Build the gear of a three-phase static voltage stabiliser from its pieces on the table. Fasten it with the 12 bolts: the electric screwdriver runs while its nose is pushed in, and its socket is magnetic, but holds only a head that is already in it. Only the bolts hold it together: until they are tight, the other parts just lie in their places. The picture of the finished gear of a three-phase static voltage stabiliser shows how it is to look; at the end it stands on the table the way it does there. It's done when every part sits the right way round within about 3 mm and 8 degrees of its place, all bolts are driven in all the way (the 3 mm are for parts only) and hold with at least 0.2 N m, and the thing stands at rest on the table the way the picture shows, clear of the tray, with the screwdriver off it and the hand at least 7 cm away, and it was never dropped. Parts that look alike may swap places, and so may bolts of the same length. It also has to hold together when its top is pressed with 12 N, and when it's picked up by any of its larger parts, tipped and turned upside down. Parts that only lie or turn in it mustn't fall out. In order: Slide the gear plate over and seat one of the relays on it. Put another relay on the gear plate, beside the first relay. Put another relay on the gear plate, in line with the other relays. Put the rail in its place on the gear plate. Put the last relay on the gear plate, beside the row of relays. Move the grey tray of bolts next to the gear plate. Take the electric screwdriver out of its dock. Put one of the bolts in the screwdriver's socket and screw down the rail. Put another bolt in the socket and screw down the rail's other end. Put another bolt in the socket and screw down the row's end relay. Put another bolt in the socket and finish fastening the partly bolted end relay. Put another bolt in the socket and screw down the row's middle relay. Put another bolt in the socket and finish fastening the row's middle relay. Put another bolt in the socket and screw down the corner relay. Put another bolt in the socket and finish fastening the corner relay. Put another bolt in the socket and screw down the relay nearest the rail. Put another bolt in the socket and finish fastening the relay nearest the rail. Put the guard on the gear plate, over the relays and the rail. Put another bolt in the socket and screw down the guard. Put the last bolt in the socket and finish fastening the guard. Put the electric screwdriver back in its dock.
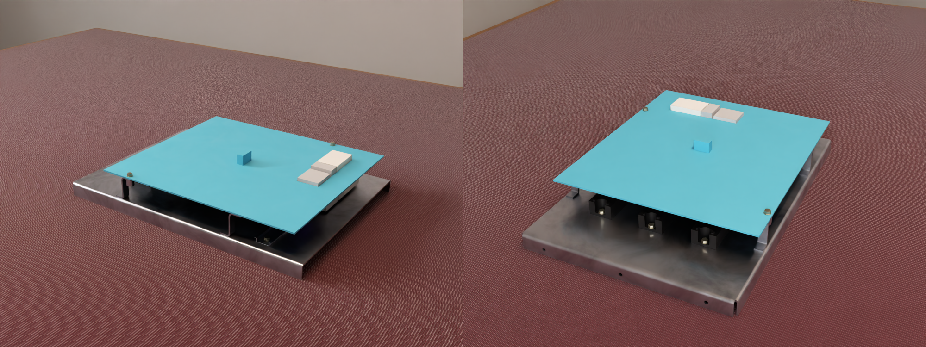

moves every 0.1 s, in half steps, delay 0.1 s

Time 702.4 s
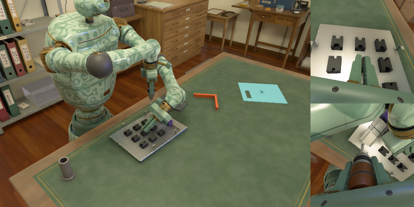C534 R497653499500600500514500401038e453590442 L488682459431558455445500584006e503633549

hold
hold
hold
hold
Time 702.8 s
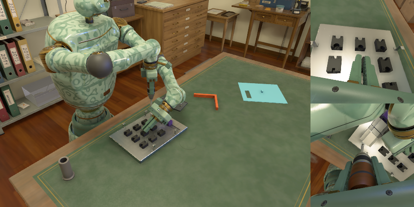C534 R497653499500600500514500401038e453590442 L488682459431558455445500584006e503633549

hold
hold
hold
hold
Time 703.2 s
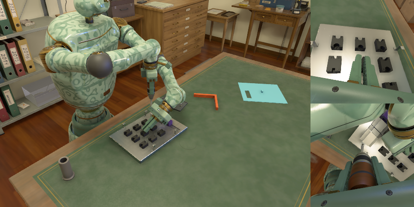C534 R497653499500600500514500401038e453590442 L488682459431557455445500584006e503633549

hold
hold
hold
hold
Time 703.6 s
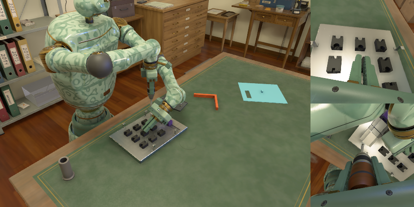C534 R497653499500600500514500401038e453590442 L488682459431558455445500584006e503633549

hold
hold
hold
hold
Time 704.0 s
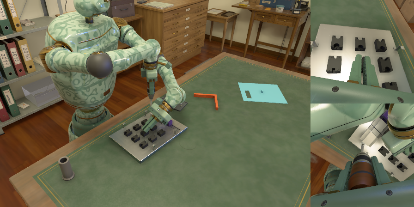C534 R497653499500600500514500401038e453590442 L488682459431558455445500584006e503633549

hold
hold
hold
hold
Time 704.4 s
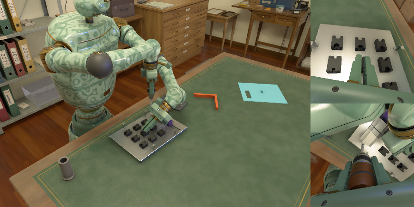C534 R497653499500600500514500401038e453590442 L488682459431558455445500584006e503633549

hold
hold
hold
hold
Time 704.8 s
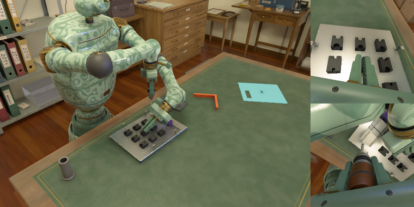C534 R497653499500600500514500401038e453590442 L488682459431558455445500584006e503633549

hold
hold
hold
hold
